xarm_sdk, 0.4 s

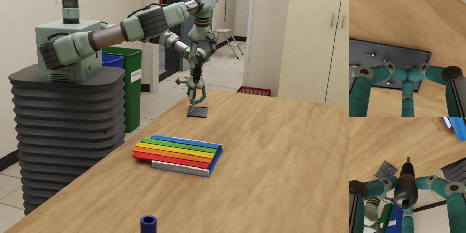R 532 59 1087, -6 23 -97, -99 -17 2, 28, tips 0 -24 144, 18 10 143, -18 11 143. L 505 383 794, -2 3 -100, -67 74 3, 0, tips 0 7 133, 7 -4 133, -7 -4 132. Base. Camera 621 -1565 1421, -10 94 -34, 99 12 2
right.set_servo_cartesian([532.4, 58.6, 1087.2, 178.9, 13.5, -80.7])
right.set_gripper_position(169)
right.move_thumb(0.0, -24.4, 144.3)
right.move_index(17.9, 10.4, 143.2)
right.move_middle(-18.3, 11.0, 143.2)
left.set_servo_cartesian([505.4, 383.0, 793.9, 178.0, 0.3, -137.9])
left.set_gripper_position(0)
left.move_thumb(0.0, 7.2, 132.8)
left.move_index(7.1, -4.2, 132.9)
left.move_middle(-6.6, -4.0, 132.5)
base.move(0.0, 0.0, 0.0)

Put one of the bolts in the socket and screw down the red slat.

right.set_servo_cartesian([532.3, 58.6, 1088.1, 179.0, 13.6, -80.7])
right.set_gripper_position(79)
right.move_thumb(-1.0, -11.3, 138.2)
right.move_index(1.8, 1.5, 134.2)
right.move_middle(-0.5, 1.0, 132.3)
left.set_servo_cartesian([505.1, 382.4, 796.9, 178.5, 0.2, -139.4])
left.move_thumb(0.0, 4.2, 130.4)
left.move_index(2.2, -1.1, 129.5)
left.move_middle(-3.1, -1.2, 129.4)
base.move(0.1, -0.2, 0.0)
